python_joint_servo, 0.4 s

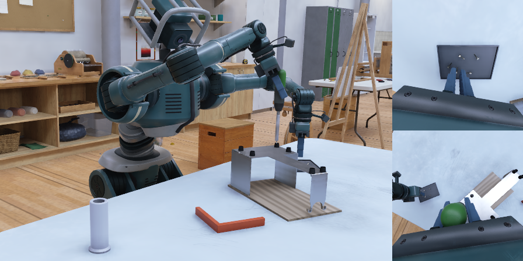R joints 110 6 -75 90 -92 89 -129, 441 97 291, 38 27 -88, 58 -81 0, 32. L joints 102 77 -108 117 -90 83 -109, 382 353 45, 0 0 -100, 52 -85 0, 10. Torso joints 258. Base. Camera 1180 -1194 465, -63 75 -20, 76 65 2
right.servo_j([1.915, 0.109, -1.303, 1.570, -1.604, 1.562, -2.253])
right.gripper.move(0.032)
left.servo_j([1.789, 1.338, -1.884, 2.034, -1.571, 1.457, -1.903])
left.gripper.move(0.010)
torso.move(0.258)
base.move(0.000, 0.000, 0.000)

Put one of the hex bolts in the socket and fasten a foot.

right.servo_j([1.916, 0.106, -1.302, 1.564, -1.604, 1.562, -2.254])
right.gripper.move(0.000)
